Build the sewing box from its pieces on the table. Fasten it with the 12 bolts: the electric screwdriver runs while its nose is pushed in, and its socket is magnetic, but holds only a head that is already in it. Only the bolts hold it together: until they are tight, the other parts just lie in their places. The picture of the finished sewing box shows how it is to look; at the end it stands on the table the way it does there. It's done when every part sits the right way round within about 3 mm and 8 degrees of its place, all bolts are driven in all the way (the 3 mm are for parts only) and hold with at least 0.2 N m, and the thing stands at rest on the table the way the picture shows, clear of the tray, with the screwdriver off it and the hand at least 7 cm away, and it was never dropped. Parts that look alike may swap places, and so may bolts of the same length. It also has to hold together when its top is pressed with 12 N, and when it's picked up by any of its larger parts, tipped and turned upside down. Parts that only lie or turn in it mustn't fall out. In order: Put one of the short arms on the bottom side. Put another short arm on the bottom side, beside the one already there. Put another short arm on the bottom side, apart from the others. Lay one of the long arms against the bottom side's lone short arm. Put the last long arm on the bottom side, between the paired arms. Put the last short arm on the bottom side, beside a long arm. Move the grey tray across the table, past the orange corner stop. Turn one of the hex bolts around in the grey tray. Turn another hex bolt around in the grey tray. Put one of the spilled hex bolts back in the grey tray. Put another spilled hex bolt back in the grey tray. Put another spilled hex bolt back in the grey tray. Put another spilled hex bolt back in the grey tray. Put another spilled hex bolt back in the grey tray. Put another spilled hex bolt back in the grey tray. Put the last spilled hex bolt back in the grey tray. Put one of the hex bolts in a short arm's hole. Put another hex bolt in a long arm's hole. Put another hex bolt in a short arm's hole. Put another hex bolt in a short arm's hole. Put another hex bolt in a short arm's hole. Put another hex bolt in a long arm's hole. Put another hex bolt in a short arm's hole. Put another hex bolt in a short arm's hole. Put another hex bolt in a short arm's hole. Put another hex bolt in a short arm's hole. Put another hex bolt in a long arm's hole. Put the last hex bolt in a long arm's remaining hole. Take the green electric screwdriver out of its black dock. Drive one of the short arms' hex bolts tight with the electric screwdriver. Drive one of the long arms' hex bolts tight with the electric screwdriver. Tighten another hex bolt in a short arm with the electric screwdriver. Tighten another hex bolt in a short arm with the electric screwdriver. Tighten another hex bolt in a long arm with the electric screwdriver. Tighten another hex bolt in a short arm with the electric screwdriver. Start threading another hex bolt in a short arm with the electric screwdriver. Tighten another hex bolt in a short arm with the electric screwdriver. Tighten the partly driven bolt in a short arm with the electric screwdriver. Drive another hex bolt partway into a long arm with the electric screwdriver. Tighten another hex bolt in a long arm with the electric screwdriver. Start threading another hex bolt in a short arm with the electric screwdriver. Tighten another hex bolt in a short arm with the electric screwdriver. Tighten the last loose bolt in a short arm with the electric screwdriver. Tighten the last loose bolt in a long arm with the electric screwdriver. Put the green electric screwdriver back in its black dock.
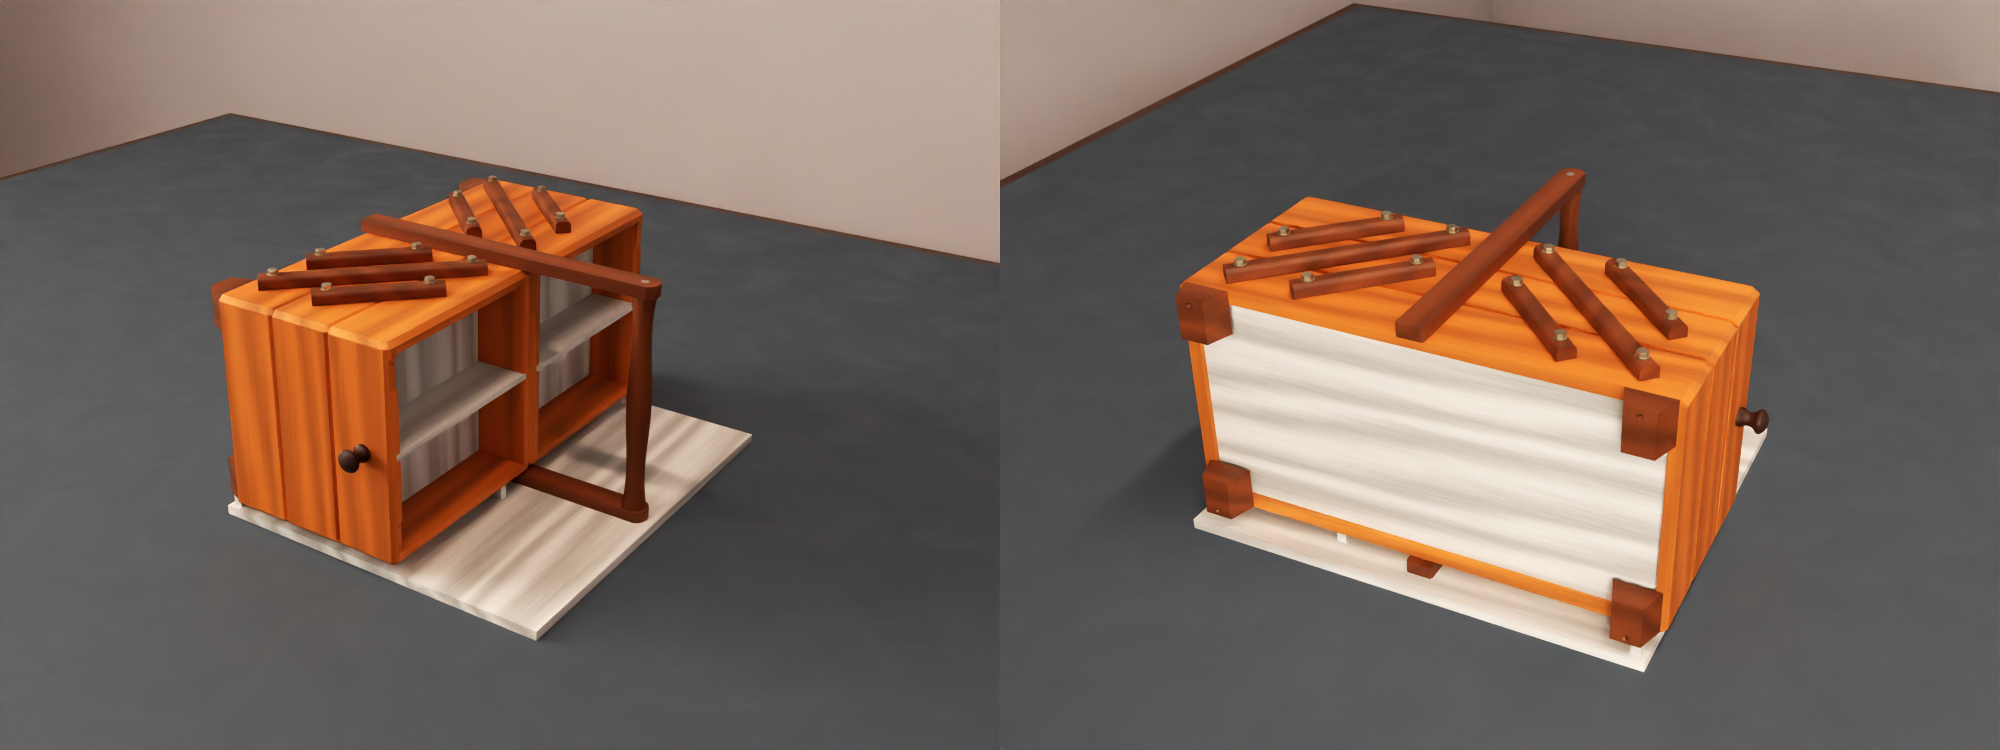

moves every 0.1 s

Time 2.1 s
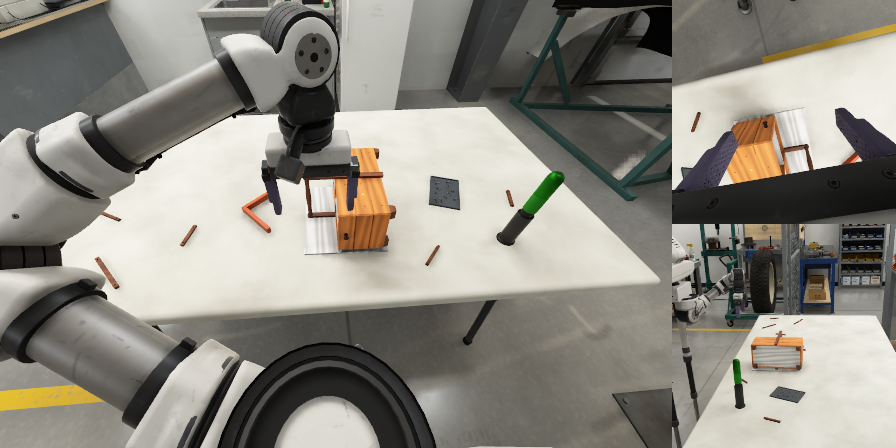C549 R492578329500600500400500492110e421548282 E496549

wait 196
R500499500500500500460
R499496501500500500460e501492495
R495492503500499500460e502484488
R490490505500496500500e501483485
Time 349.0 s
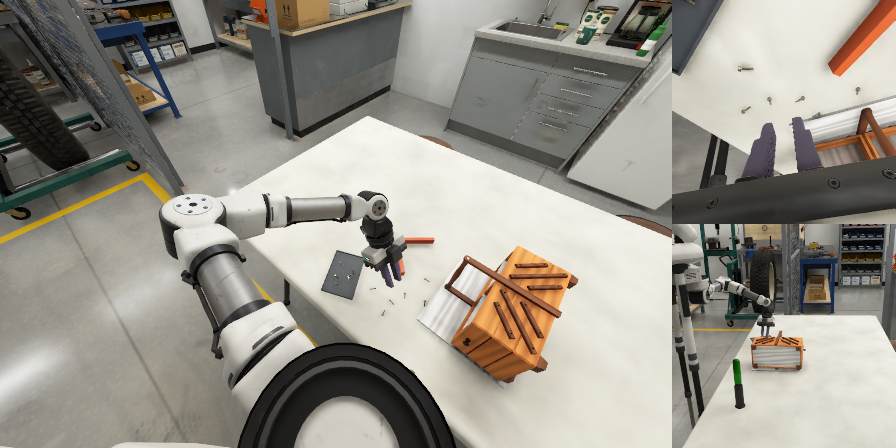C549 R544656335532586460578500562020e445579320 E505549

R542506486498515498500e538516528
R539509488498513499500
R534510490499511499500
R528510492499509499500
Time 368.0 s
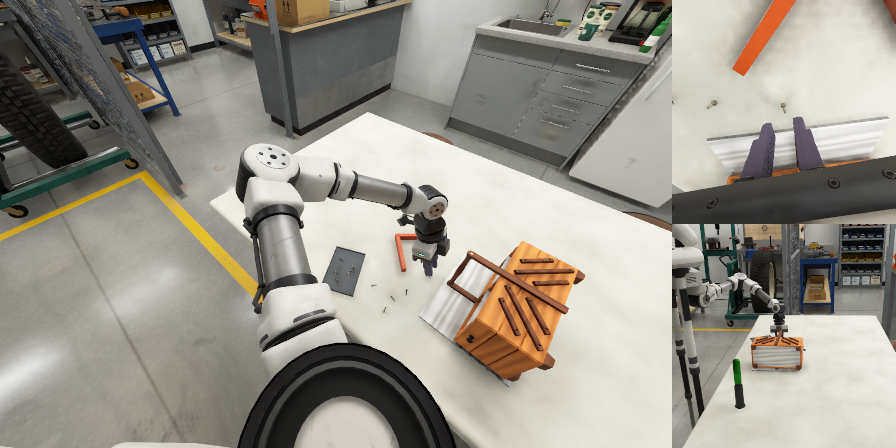C549 R569657346525595481560500580022e473567336 E505549

R505510499
R502506500
R500503500
hold
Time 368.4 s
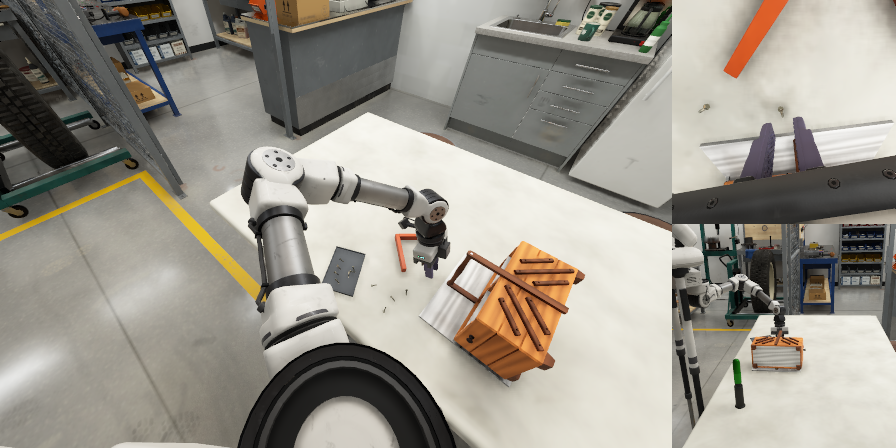C549 R570660346525595481560500580022e475569336 E505549

hold
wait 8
R500500500500501500496
R500502500
R500504501500501500500
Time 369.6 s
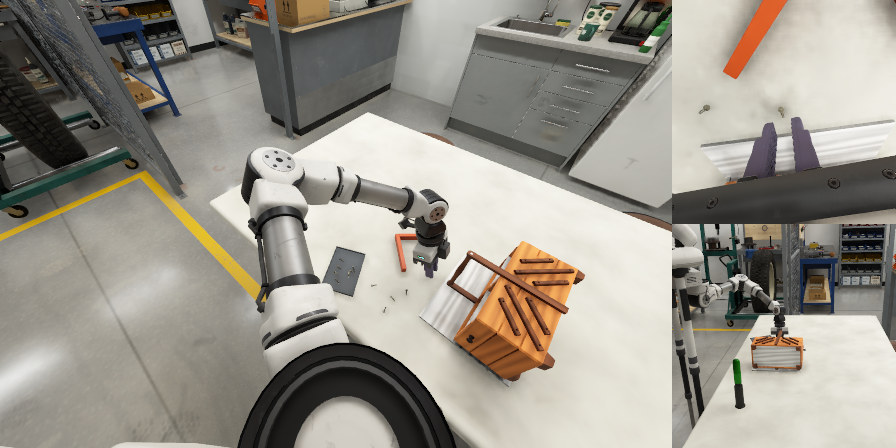C549 R570661346525595481561500579018e475569336 E505549

R500507501500502500496
R500509500
R500510500
R500508500
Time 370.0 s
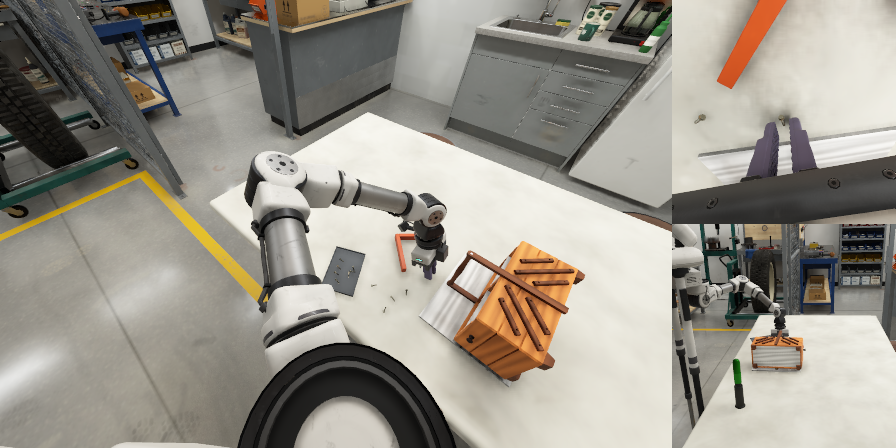C549 R570664346524595481562500578014e476571337 E505549

R500507500
R500505500
R500503500500501500503
hold
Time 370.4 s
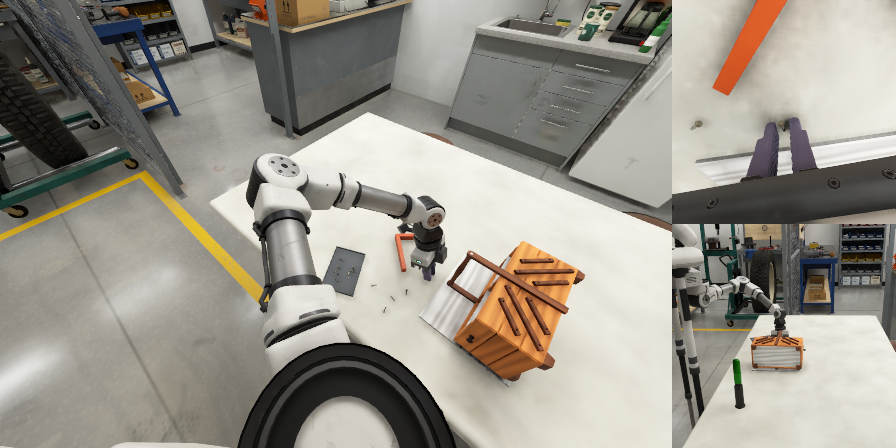C549 R570666346524595481563500578014e476572337 E505549

hold
R500500500500500500496
hold
hold
R500500500500500500506
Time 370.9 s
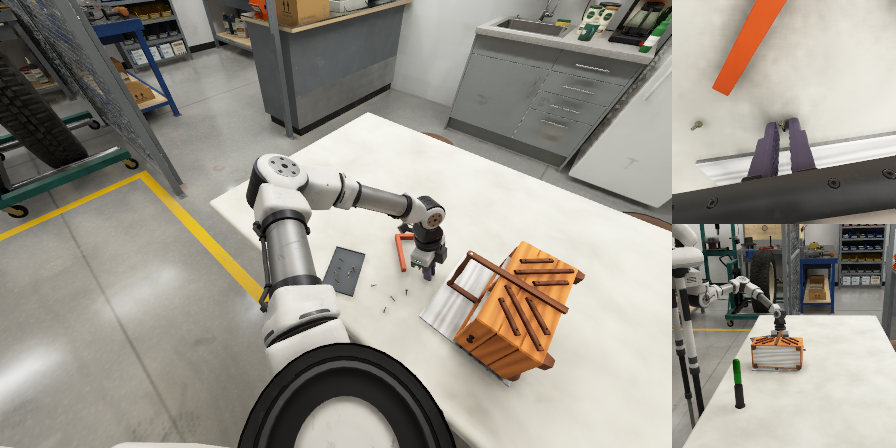C549 R570666346524595481563500578012e476572337 E505549

R500500500500500500497
hold
hold
hold
R500500500500500500497
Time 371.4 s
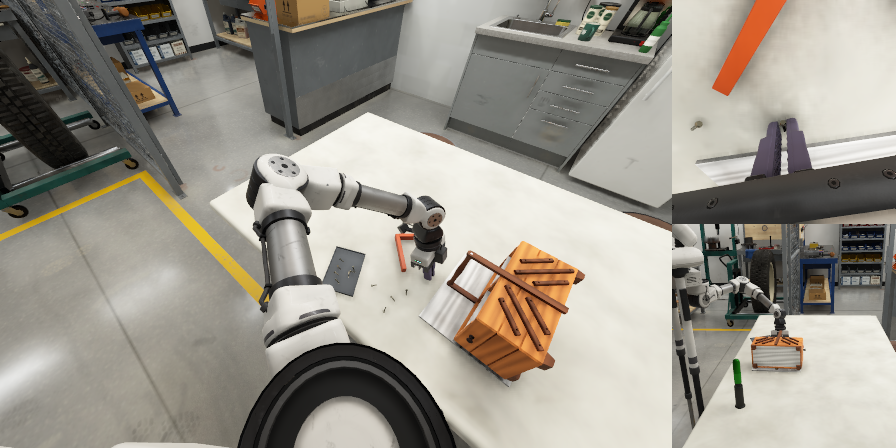C549 R570666346524595481563500578006e476572337 E505549

hold
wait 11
R499497500
R499493500
R500488500
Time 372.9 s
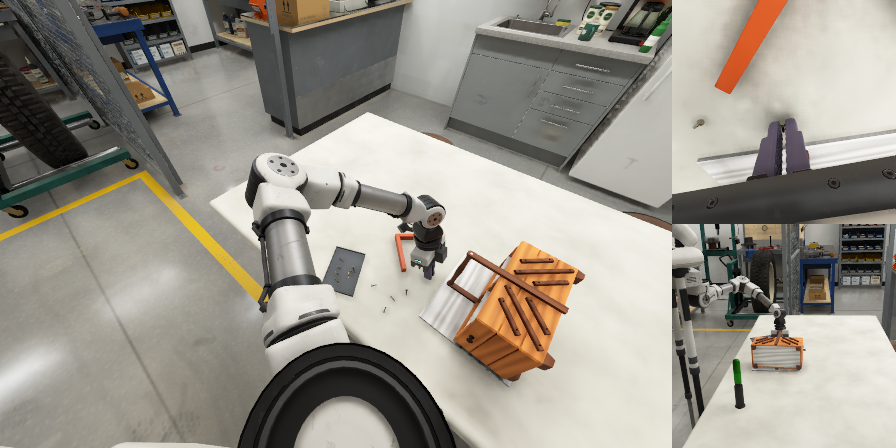C549 R570665346524595481563500578006e476572337 E505549

R499485501
R494482503
R486481505500499500500
R476483508
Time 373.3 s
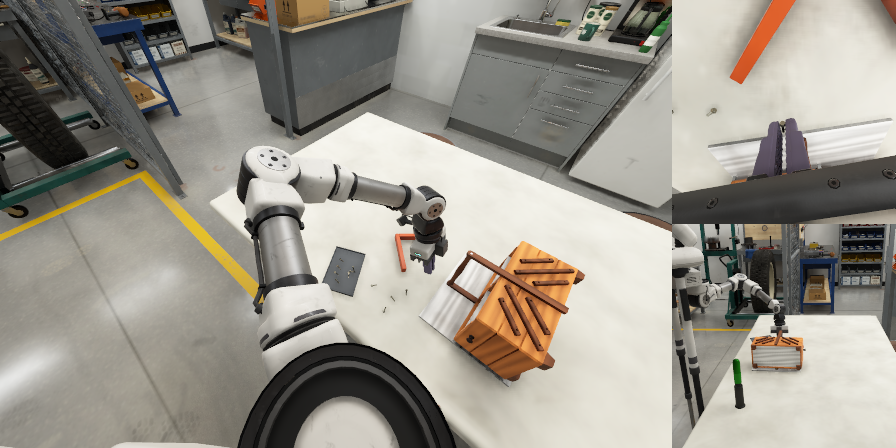C549 R568659347525595481563500578006e473567335 E505549

R466486511500499500500
R458488513
R452491514500499500500
R449495516
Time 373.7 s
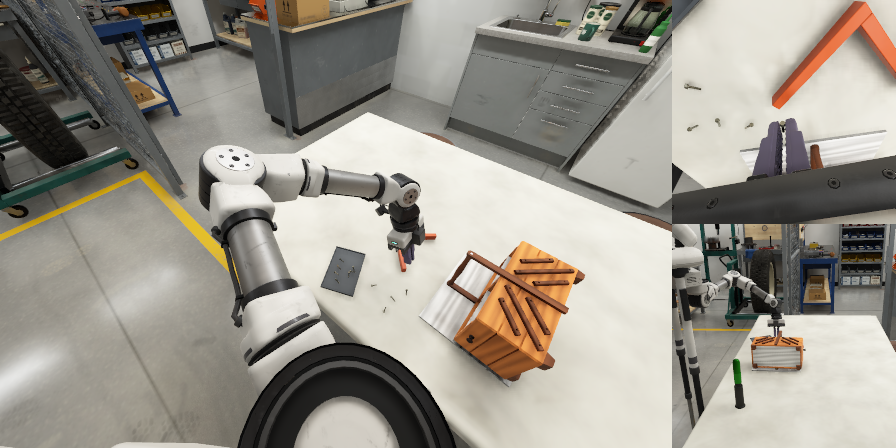C549 R551653352525595481562499579006e460564329 E505549

R448498517500498501500
R448501517
R449503517500499500500e472506480
R452506515499499500500
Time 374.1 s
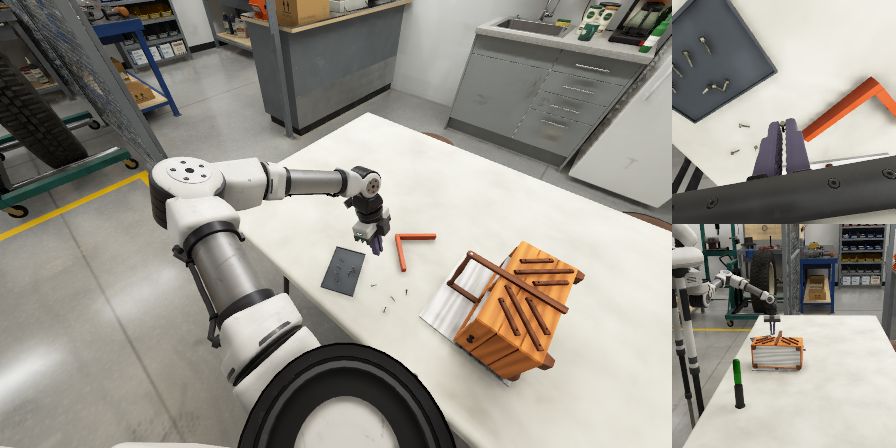C549 R532652358525595482560500580006e447564320 E505549

R457509513
R465512510500499500500
R472514508
R479516506
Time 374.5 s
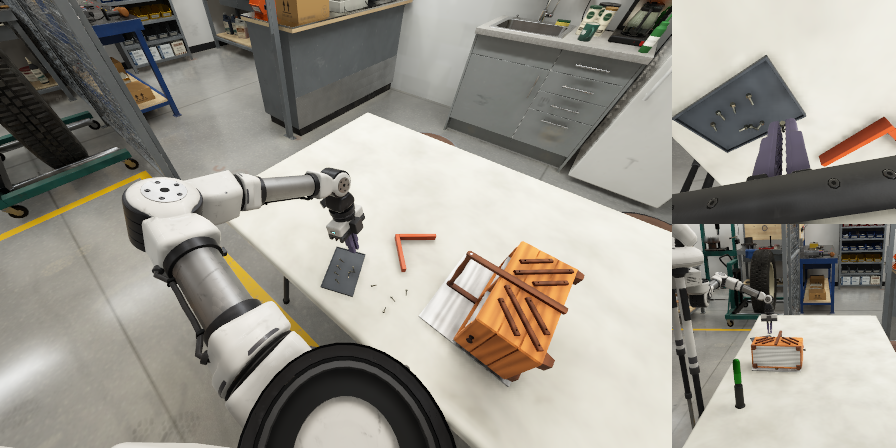C549 R514657364526595482559500581006e440568315 E505549

R486516503
R493513502
R498510501
R500508500
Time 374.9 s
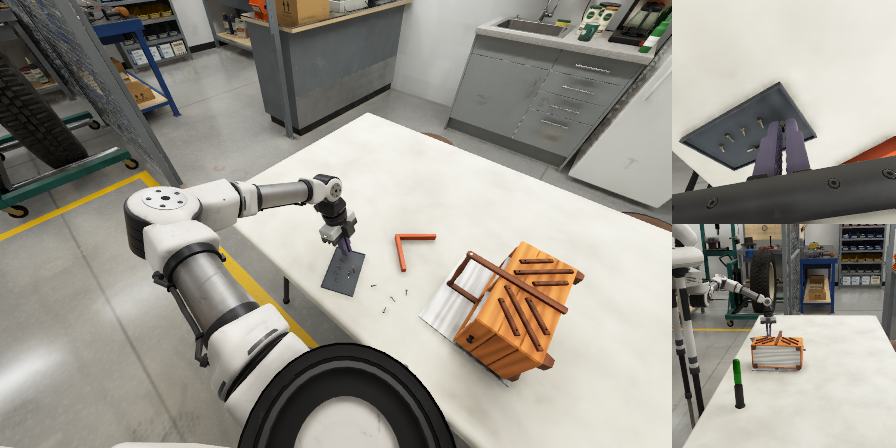C549 R510663365526595482559500581006e439571314 E505549

R500507500
R500506500
R500505500500499500506
hold
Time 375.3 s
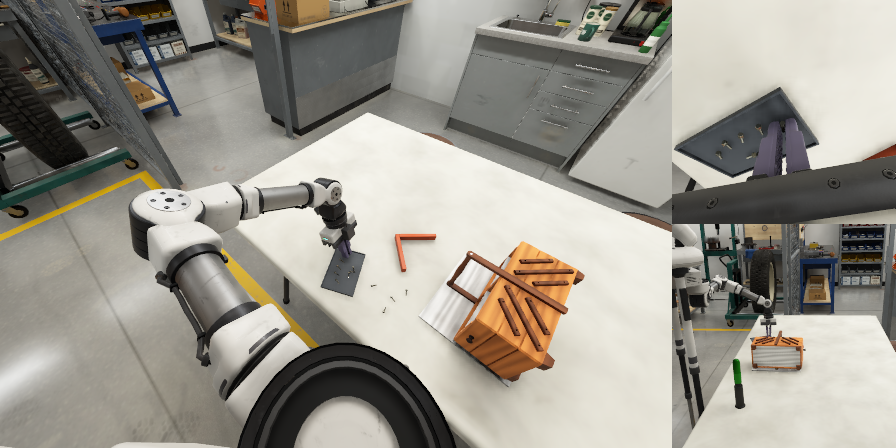C549 R510665365526595482559500581006e440572315 E505549

hold
hold
hold
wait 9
R500497500
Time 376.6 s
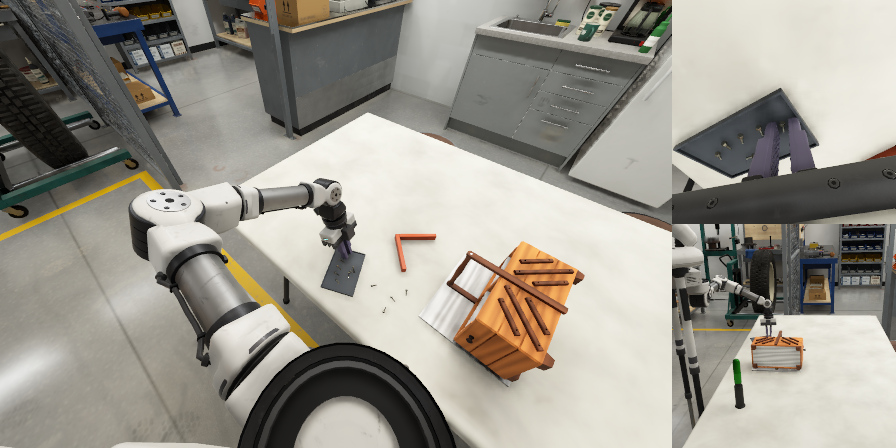C549 R510666365526595482558500581012e440572315 E505549

R500494500500500500510
R500489500
R501486499500501501500
R505483496500505501500
